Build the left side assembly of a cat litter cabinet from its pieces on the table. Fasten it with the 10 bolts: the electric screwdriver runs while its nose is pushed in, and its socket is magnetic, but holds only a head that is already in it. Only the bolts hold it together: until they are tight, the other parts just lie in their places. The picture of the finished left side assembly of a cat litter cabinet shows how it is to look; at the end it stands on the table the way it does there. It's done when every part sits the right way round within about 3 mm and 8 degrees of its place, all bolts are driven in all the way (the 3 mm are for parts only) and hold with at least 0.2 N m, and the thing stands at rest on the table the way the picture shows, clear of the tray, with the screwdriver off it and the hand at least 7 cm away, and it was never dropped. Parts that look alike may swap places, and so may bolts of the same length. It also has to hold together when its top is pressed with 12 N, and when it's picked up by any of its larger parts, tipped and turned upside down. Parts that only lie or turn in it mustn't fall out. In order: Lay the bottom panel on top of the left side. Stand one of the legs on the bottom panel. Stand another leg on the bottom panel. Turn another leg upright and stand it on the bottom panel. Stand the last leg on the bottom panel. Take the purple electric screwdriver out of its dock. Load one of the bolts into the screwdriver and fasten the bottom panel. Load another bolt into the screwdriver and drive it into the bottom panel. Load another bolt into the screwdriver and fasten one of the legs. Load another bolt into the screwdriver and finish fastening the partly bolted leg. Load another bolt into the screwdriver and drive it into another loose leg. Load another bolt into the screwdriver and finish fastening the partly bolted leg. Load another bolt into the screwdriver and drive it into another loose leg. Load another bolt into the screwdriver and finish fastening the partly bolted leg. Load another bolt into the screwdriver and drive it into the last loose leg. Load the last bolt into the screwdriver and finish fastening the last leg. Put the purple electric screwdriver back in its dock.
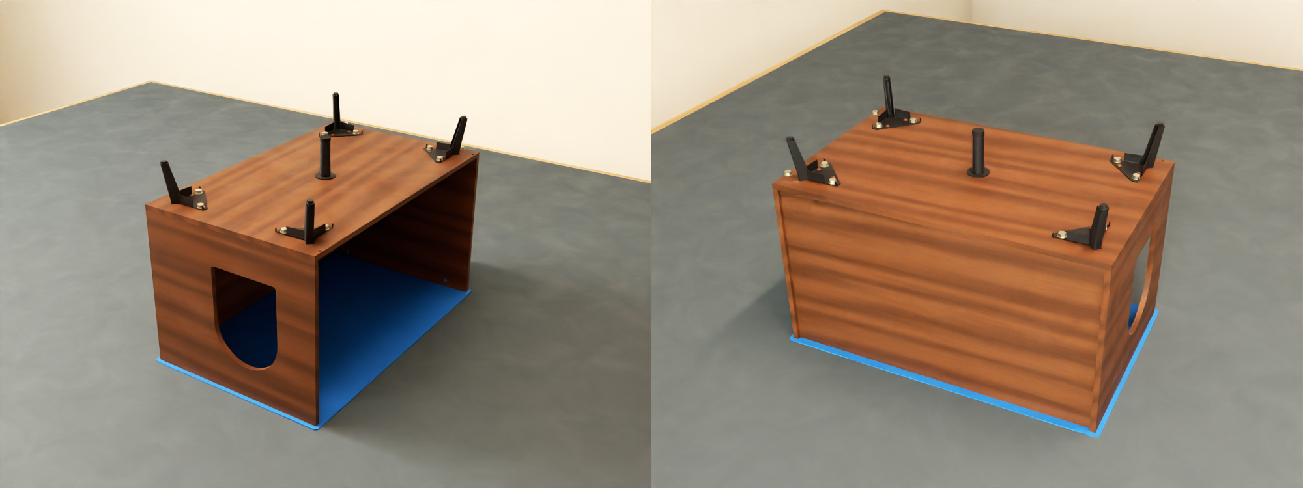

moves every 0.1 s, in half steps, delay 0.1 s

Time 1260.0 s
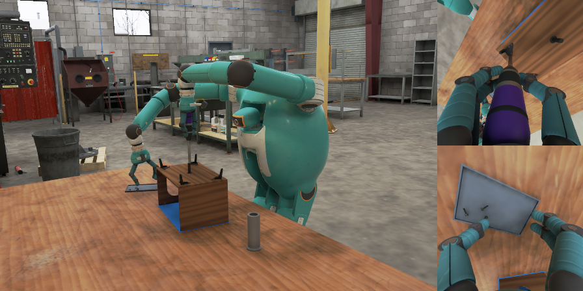C512 R409628690515598509584482552070t500456644i512543645m488543645e440532735 L465566641497600503467502406021t500519644i512481646m488483646e516508583

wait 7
L500502500
L500504500
L500508500
hold
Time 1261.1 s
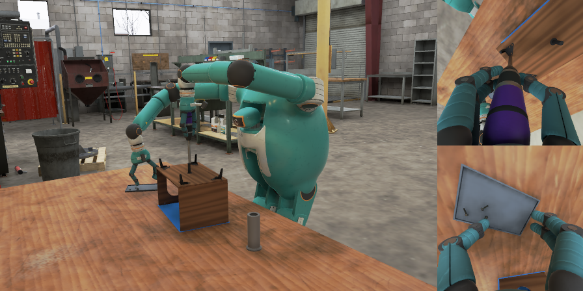C512 R409628690515598509584482552070t500456644i512543645m488543645e440532735 L465566641497600503469502405021t500519644i512481646m488483646e516508583

L501508502
L501508502
L500508500
Li500525489
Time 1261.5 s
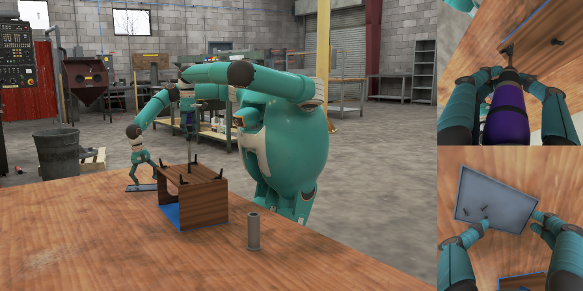C512 R409628690515598509584482552070t500456644i512543645m488543645e440532735 L465567641497600503469502405021t500519644i512481646m488483645e516508583

hold
hold
hold
L500508500
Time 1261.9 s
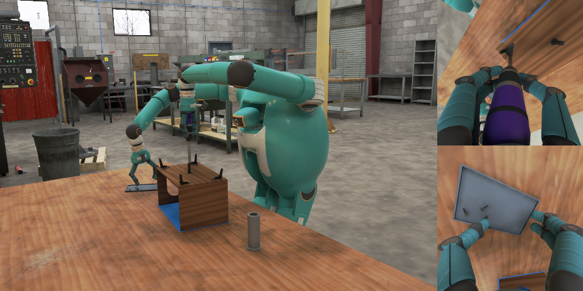C512 R410628690515598509584482552070t500456644i512543645m488543645e440532735 L465567641497600503469502405021t500519644i512481646m488483645e516508583

hold
hold
L501508502
L501510502
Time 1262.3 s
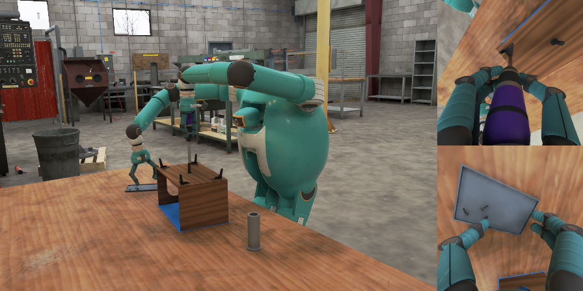C512 R410628690515598509584482552070t500456644i512543645m488543645e440532735 L465567641497600503469502405021t500519644i512481646m488483645e516508583

hold
L500508500
L500508500
L500510500
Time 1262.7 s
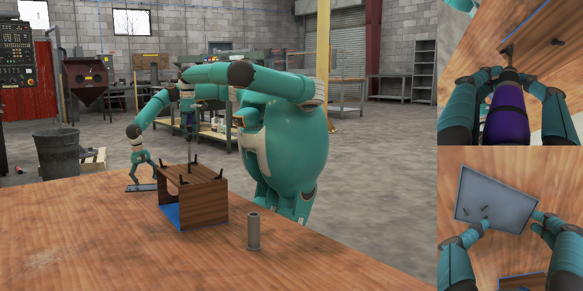C512 R409628690515598509584482552070t500456644i512543645m488543645e440532735 L465567641497600503469502405021t500519644i512481646m488483645e516508583

hold
hold
hold
L500510500
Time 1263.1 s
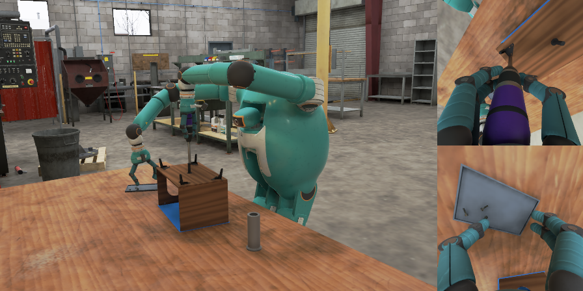C512 R409628690515598509584482552070t500456644i512543645m488543645e440532735 L465568641497600503469502405021t500519644i512481646m488483645e516509583

hold
hold
hold
hold
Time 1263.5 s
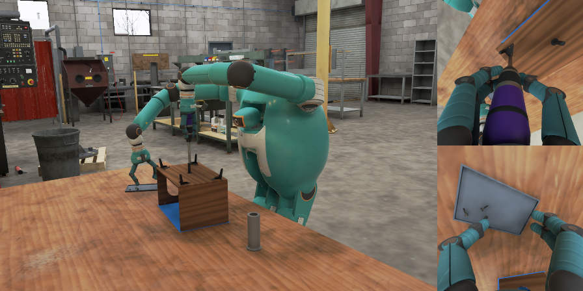C512 R410628690515598509584482552070t500456644i512543645m488543645e440532735 L465568641497600503469502405021t500519644i512481646m488483645e516509583

hold
L500510500
hold
hold
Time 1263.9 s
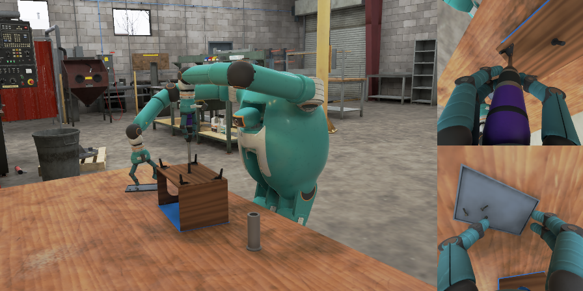C512 R409628690515598509584482552070t500456644i512543645m488543645e440532735 L465568641497600503469502405021t500519644i512481646m488483645e516509583

hold
L500510500
hold
hold
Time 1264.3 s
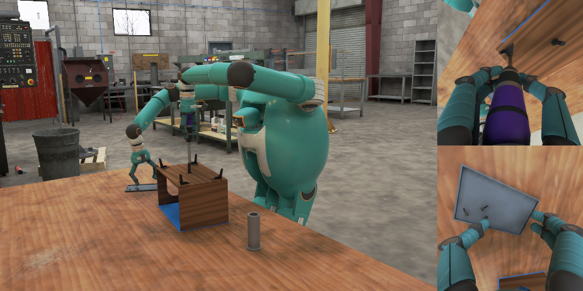C512 R409628690515598509584482552070t500456644i512543645m488543645e440532735 L465568641497600503469502405021t500519644i512481646m488483645e516509583

L500510500
hold
hold
L501510502
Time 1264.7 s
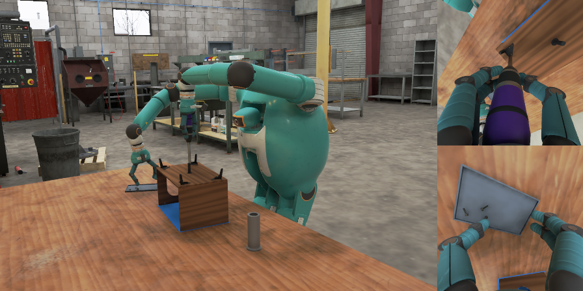C512 R409628690515598509584482552070t500456644i512543645m488543645e440532735 L465568641497600503469502405021t500519644i512481646m488483645e516509583

hold
L500510500
hold
hold
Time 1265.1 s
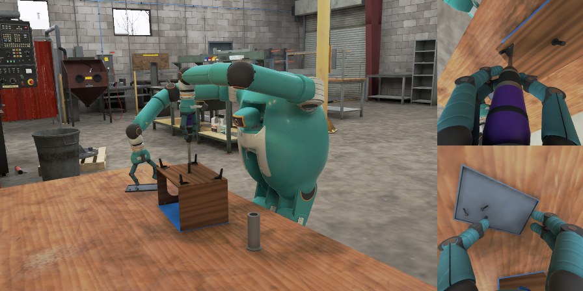C512 R409628690515598509584482552070t500456644i512543645m488543645e440532735 L465568641497600503469502405021t500519644i512481646m488483645e516509583

hold
L500510500
hold
hold
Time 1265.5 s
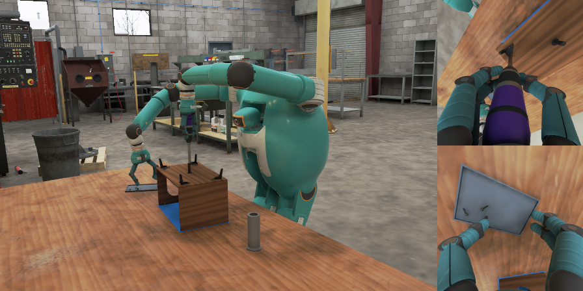C512 R409628690515598509584482552070t500456644i512543645m488543645e440532735 L465568641497600503469502405021t500519644i512481646m488483645e516509583

L500510500
hold
hold
hold
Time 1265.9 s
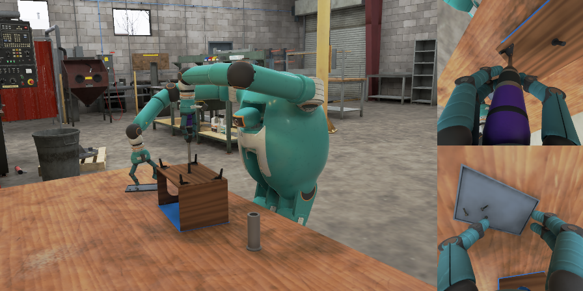C512 R409628690515598509584482552070t500456644i512543645m488543645e440532735 L465568641497600503469502405021t500519644i512481646m488483645e516509583

hold
hold
hold
hold
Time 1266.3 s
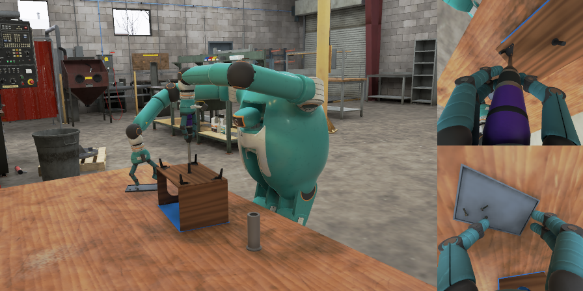C512 R409628690515598509584482552070t500456644i512543645m488543645e440532735 L465568641497600503469502405021t500519644i512481646m488483645e516509583

hold
hold
hold
hold
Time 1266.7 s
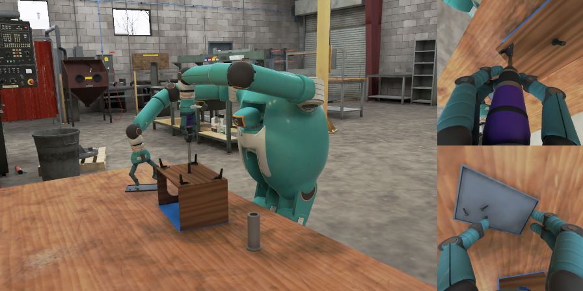C512 R409628690515598509584482552070t500456644i512543645m488543645e440532735 L465568641497600503469502405021t500519644i512481646m488483645e516509583

hold
hold
hold
L501502502
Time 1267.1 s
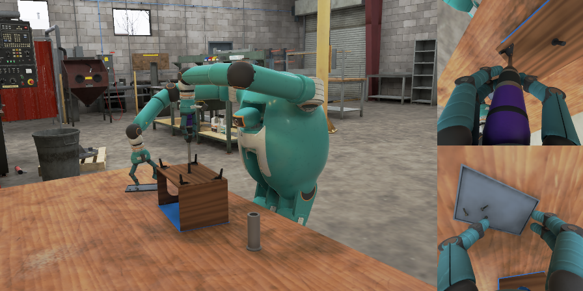C512 R409628690515598509584482552070t500456644i512543645m488543645e440532735 L465568641497600503469502405021t500519644i512481646m488483645e516509583

L499490503
L501480502
L501470502
L500446500
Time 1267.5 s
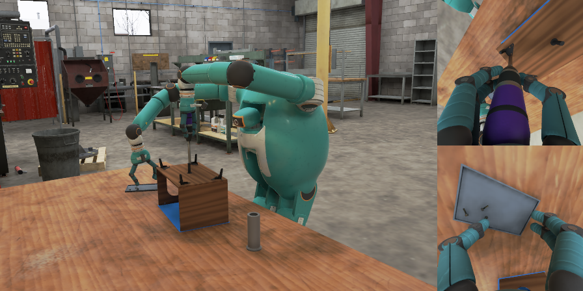C512 R409628690515598509584482552070t500456644i512543645m488543645e440532736 L465566641497600503469502405021t500519644i512481646m488483645e516508583

L500438500
L495442503
L489454512
L476474530
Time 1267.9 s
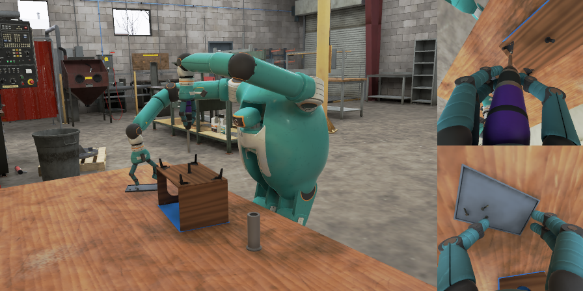C512 R409628690515598509584482552070t500456644i512543645m488543645e440532736 L464554641497600503469502405021t500519644i512481646m488483645e517502585

L465488549
L450498563
L441500571
L441500574
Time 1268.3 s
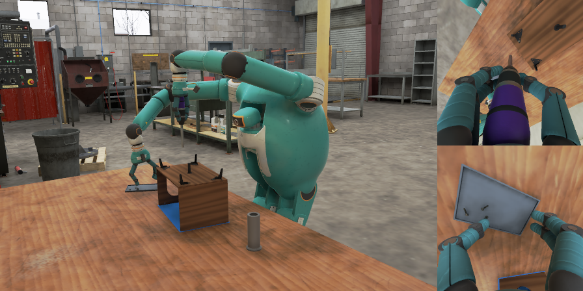C512 R409628690515598509584482552070t500456644i512543645m488543645e440532736 L456552652498600503469502405021t500519644i512481646m488483645e512501596

L443500570
L456506557
L468514540
L483522521
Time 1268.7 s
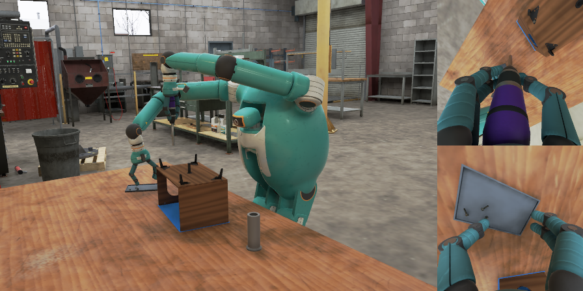C512 R409628690515598509584482552070t500456644i512543645m488543645e440532736 L445553666498600503469502405021t500519644i512481646m488483645e506503618

L493524507
L498516501
hold
L500500500
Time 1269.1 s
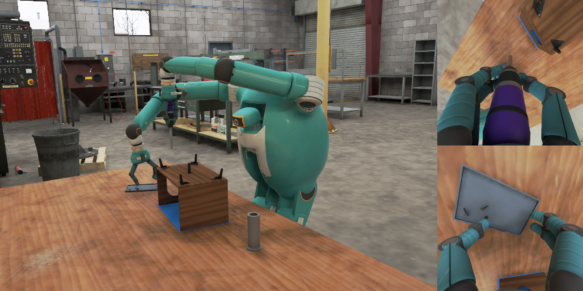C512 R409628690515598509584482552070t500456644i512543645m488543645e440532735 L443557668497600503469502405021t500519644i512481646m488483645e505506622

hold
hold
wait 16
R500504500
R500512500
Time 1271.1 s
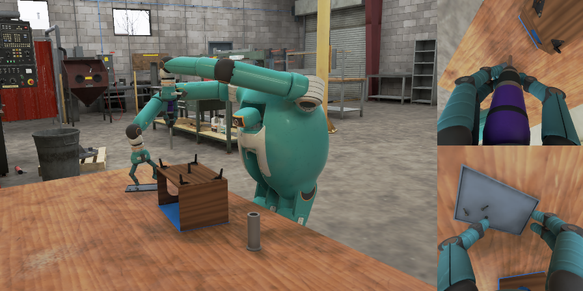C512 R409628690515598509584482552070t500456644i512543645m488543645e440532735 L443557668497600503469502405021t500519644i512481646m488483645e505506621

R501520502
R501518502
R501510502
R508504505
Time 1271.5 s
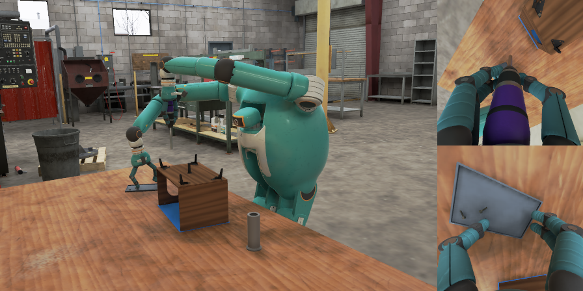C512 R409631691515598509584482552070t500456644i512543645m488543645e440534735 L443557668497600503469502405021t500519644i512481646m488483645e505506621

R515504509
R518504512
R518504512
R517502511
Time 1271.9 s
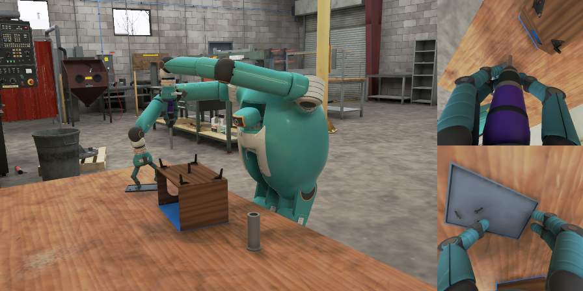C512 R412631692514599509584483552070t500456644i512543645m488543645e440533737 L444557668497600503469502405021t500519644i512481646m488483645e505506621

R515498512
R510484508t500501500
R505462504i500493491m500493491 L500496500
R501434502i500488486m500488486e504456517
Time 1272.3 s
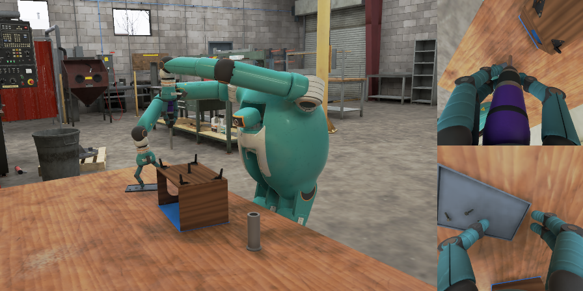C512 R415630694515598509584483552070t500456644i512543645m488543645e441531740 L443557668497600503469502405021t500519644i512481646m488483645e504506621

R500426500i500489487m500489487
R500438500i500490493m500490493
R500458500i500490498m500490498
R501480502i500488500m500488500
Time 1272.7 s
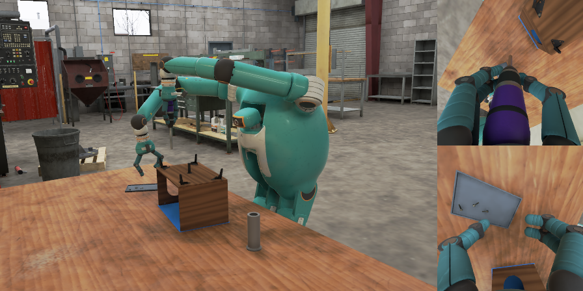C512 R415617694515599509584483552056t500456644i512529631m488529631e441523744 L443557668497600503469502405021t500519644i512481646m488483645e504506621

Rt500491501i500488500m500488500
Rt500486502i500494500m500494500
Rt500499502i500498498m500498498
Rt500519500i500495495m500495495
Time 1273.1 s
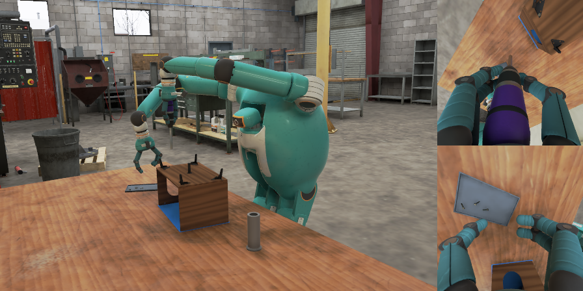C512 R415614694515598509584482552050t500449645i512516631m488516631e442521744 L443557668497600503469502405021t500519644i512481646m488483645e504506621

Rt500535495i500489492m500489492
Rt500528495i500491494m500491494
Rt500514498i500495498m500495498
Rt500501495i500503507m500503507
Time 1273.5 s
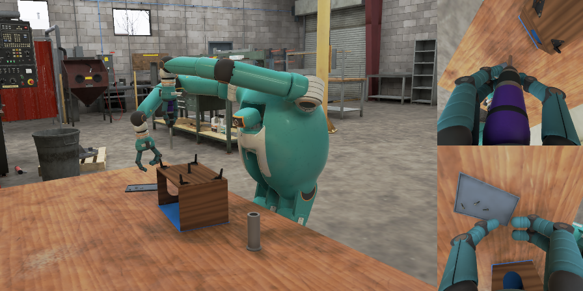C512 R415614694515598509584482552014t500477643i512508624m488508624e442521744 L443557668497600503469502405021t500519644i512481646m488483645e504506621

Rt500506489
hold
Rt500507492
Rt500503496m500501500
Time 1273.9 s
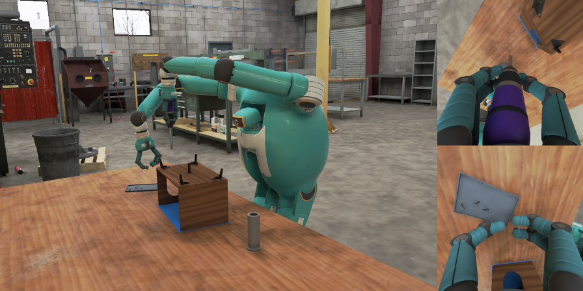C512 R415614694515598509584482552009t500484633i512511630m488511630e442521744 L443557668497600503469502405021t500519644i512481646m488483645e504506621

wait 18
Lm500519492
hold
R496502498497494499500
R492504495496482501500
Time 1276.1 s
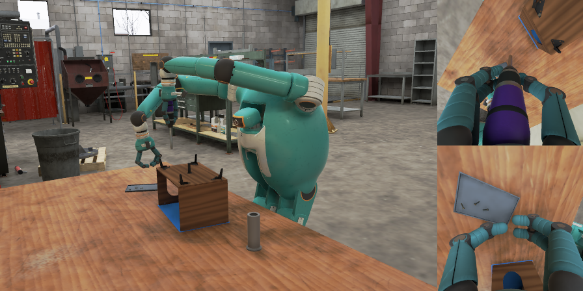C512 R415614694515598509584482552007t500487629i512511631m488512631e442521744 L443557668497600503469502405021t500519644i512481646m488483646e504506621

R485506495494466499500
R477508494492450498500
R471512492490436499500
R468512492488428500500
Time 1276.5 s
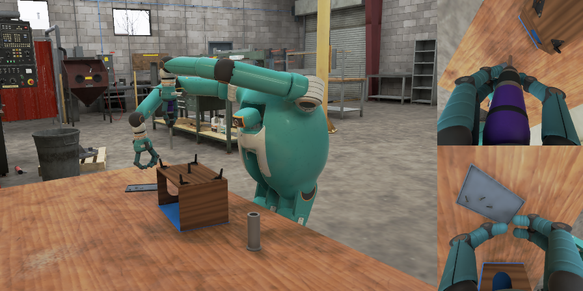C512 R411615693514599508569484571007t500487629i512511631m488512631e441524743 L443557668497600503469502405021t500519644i512481646m488483646e504506621

R466512491490426499500
R463512491490424499500
R467522490491430501500e496518479
R471536492494440502500
